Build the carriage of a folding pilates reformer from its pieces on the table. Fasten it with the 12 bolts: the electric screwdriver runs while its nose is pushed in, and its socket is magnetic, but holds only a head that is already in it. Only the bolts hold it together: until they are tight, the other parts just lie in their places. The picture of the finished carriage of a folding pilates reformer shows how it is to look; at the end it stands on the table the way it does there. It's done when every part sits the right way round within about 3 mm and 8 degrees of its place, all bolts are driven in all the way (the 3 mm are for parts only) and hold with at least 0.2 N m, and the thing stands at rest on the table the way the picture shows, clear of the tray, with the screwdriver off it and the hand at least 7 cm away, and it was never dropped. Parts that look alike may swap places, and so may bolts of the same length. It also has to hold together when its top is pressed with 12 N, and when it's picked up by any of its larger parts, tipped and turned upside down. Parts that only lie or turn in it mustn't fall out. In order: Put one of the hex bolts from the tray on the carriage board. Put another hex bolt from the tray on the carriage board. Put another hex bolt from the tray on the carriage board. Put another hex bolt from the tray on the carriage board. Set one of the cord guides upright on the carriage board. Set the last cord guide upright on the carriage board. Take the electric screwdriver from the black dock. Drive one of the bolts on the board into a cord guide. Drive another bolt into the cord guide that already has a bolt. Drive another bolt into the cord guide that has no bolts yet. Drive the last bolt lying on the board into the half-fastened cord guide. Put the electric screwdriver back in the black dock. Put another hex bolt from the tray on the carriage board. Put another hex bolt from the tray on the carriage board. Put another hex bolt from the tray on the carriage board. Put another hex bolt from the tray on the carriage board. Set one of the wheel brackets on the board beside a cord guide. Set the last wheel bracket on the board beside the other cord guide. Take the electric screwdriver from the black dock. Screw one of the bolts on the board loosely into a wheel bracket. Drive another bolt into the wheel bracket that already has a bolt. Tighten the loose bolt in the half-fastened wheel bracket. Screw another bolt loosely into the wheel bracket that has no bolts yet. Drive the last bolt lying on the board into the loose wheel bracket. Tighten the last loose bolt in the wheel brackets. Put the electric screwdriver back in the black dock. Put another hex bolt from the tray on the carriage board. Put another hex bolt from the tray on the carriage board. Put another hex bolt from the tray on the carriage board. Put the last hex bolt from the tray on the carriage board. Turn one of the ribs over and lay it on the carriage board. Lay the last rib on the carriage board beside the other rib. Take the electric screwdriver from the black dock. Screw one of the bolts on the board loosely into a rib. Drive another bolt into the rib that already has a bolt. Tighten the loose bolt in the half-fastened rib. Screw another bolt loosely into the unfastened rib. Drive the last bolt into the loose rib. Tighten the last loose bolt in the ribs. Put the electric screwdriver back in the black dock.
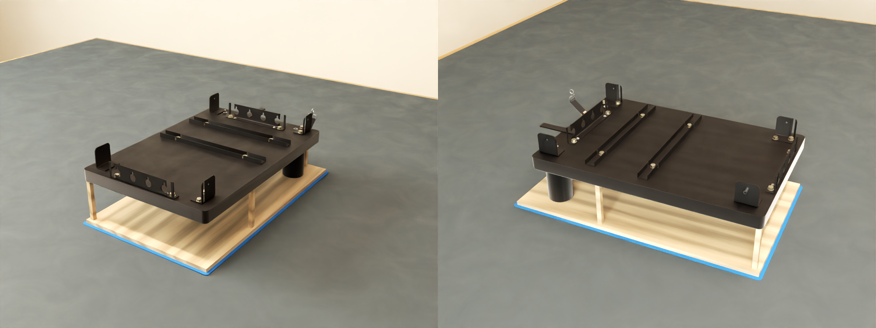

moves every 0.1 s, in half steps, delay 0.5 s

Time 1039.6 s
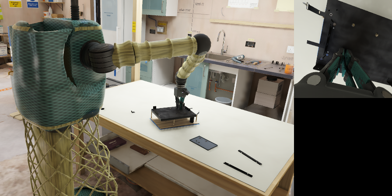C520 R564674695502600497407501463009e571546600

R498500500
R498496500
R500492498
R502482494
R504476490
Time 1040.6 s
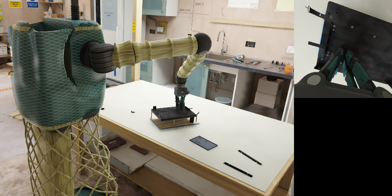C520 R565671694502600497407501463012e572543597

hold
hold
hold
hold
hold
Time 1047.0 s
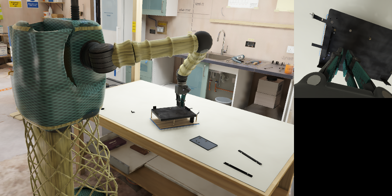C520 R565667693502600497407501463012e572541596

R430506523500450502503
R430508523502448502500
R428510521502446502503
R428510521500446500500e488512534
R428508523500448500504
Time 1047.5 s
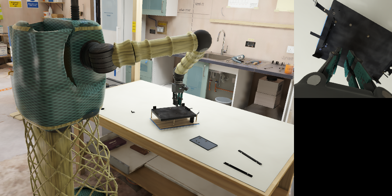C520 R556666696502600498419501442020e571540599

R430508523500448502500
R432506523500446502503
R430508519500446502500
R430506521500448500500
R430508523500448500500
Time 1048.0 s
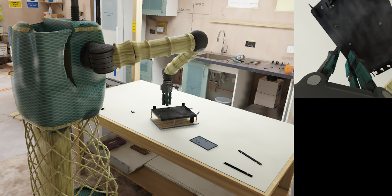C520 R536669702502600499458501409031e568543609

R428508523500446502505
R430508523500446502500
R432508523500448500500
R430508523500448500500
R430508523500446502500
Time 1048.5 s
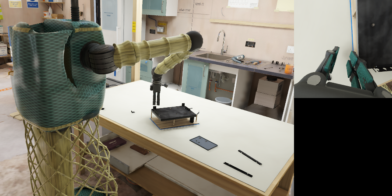C520 R517671708502600500508500400034e563544621

R430508523500446502500
R432512523500450500500
R438516521500454500500
R452520517500464502500
R468526510500476502500
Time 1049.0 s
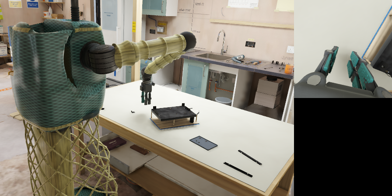C520 R498673715501600500557500418039e555547634

R482526504502486500500
R492522500502494500500
R498514498500498500500
R500506500
hold
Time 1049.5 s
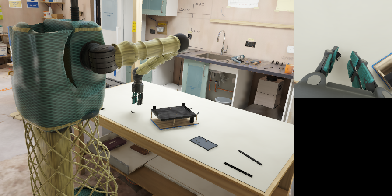C520 R484678720500600500583500445039e548552645

R500500500
hold
hold
hold
hold
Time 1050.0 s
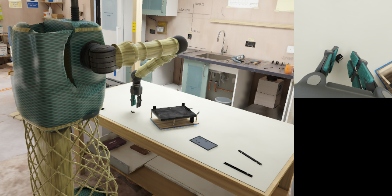C520 R483682720500600500585500447039e547554647

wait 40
R500500500500498500500
R498500500500494500500
R494498502500486500500
R492496502500476500500
R490494504500466500503
R488492504500458500500
R488492502500454500494
R488492502500452500500
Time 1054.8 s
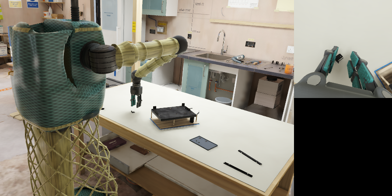C520 R482682720500600500588500452039e547554647

R488494504500452500494
R486494504500452500500
R486494504500452500500
R488496504500454500500
R490500504500462500500
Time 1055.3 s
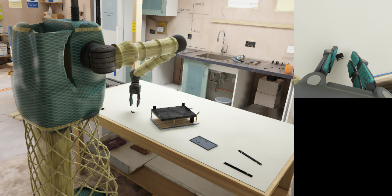C520 R479680721500600501600500490036e546553648

R492506502500470500503
R494508502500480500500
R496508500500490500500
R498508500500496500496
hold
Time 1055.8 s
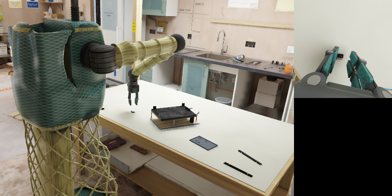C520 R476679722500600501594499533035e544552650

R500500500
hold
hold
hold
hold
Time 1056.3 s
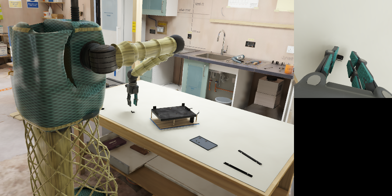C520 R475681723500600500590500543034e543554651

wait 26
R502506498
R504512496
R506518492
R508524492
R508526492
R506522494
R504514496
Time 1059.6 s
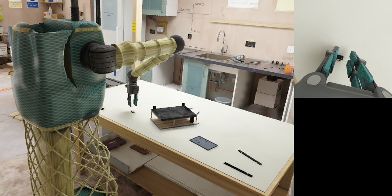C520 R476682722500600500590500543034e543554651

R500508500
hold
hold
hold
hold
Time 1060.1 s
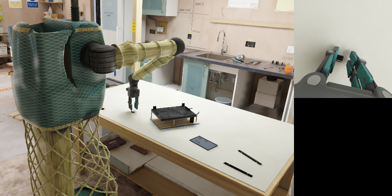C520 R477688720500600500590500543034e544558651

R500500500
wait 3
R500502500
R500504498
R498506498
R494504498
R492504496
R492506496
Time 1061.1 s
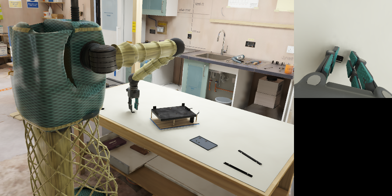C520 R477689721500600500590499543034e544558651

R494506496
R494506496
R494506498e500510500
R494506498
R494506498
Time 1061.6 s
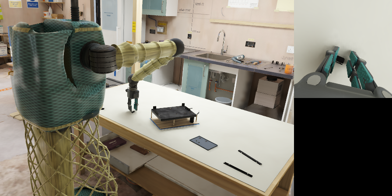C520 R476690720500600500590500543034e543559652

R496506500
R496508498
R498506498
R500502500500500500497
R498500500
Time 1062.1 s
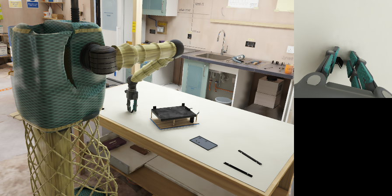C520 R475692719500600500590500543034e543561652

R498500500500500500490
R496498498
R494498496500500500495
R492500496
R492502498500500500494
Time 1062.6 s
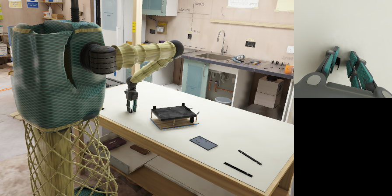C520 R474693719500600500590500543031e543562652

R492500498
R494498496
hold
R502496500
R504496502
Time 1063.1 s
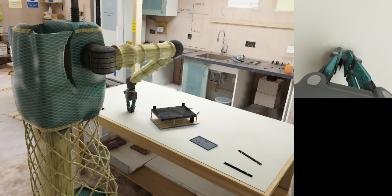C520 R472693718500600500591500543009e542562653

R504496502500500500503
hold
R500500502500500500494
hold
R500500500
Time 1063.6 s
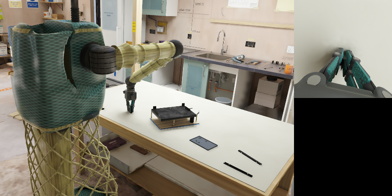C520 R472692718500600500591500543010e542561653

hold
hold
hold
hold
hold
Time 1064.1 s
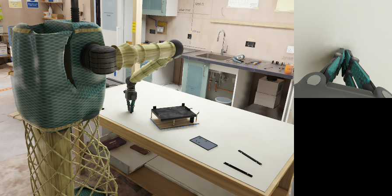C520 R472692718500600500591500542006e542561653

hold
hold
hold
R498500500500500500494
hold
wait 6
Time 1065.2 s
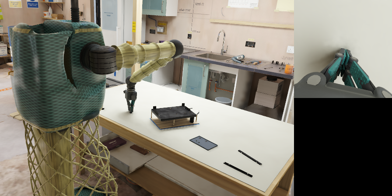C520 R472692718500600500591500542000e542561653

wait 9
R500498500
R500496500
R500492500
R500488500
R500484500
R502478498
R504470498500504500500
R512456496500510500500
R522446494500516500500
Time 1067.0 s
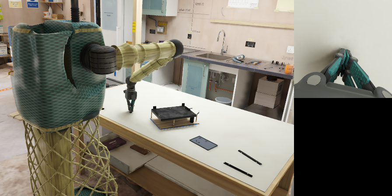C520 R472691718500600500591500542000e543560652

R530434490498524500500
R536424488498530500500
R542418485500532500500
R546422483500534500500
R554436479498532500500
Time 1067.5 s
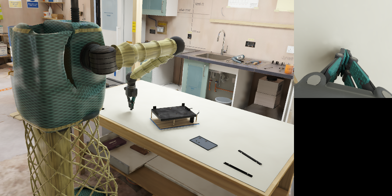C520 R474682717500600501593499538000e545552648

R562452477498528500500
R576470473498528500500
R586488469500526500500
R594496469500524500500
R594498469500524500500
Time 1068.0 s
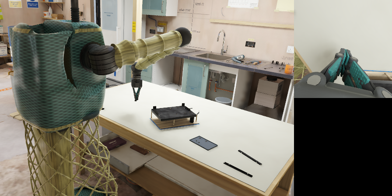C520 R486661713500600501600499509000e553538635

R592498471500524500500
R592502469498524498500
R592504471498524498500
R592504471500524500500
R594500469500524500500
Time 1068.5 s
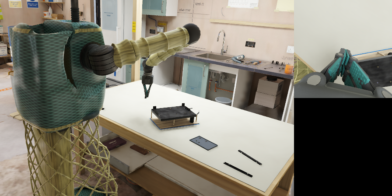C520 R508656705500600501599500484000e563534616

R594496469500524498500e519508438
R594498469500524498500
R596502467500524500500
R594502469500524500500
R592502469500524498500
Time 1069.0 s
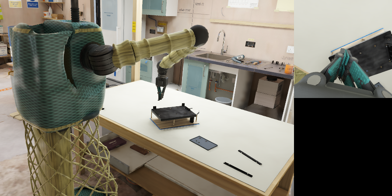C520 R534657696500600500592500462000e569535598

R590500469500524498500
R586500469500528500500
R582508471498534500500
R576518473498540498500
R568526479500542498500
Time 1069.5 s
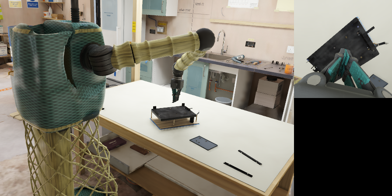C520 R561657687500600500581500441000e573538582

R558528483500542498500
R544530487500534498500
R530530490500524498500
R514524494500512500500
R504514498500504500500
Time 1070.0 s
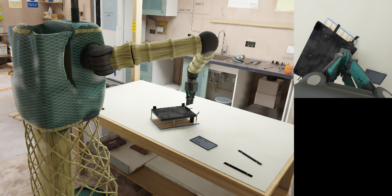C520 R583659678500600500558500419000e575541575

R498506500
hold
hold
hold
hold
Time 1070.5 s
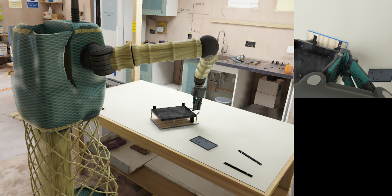C520 R592667675500600500538500407000e575545575

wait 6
R500502500
R500506500500502500500
R498512502
R498516502
R498514500
R498510500
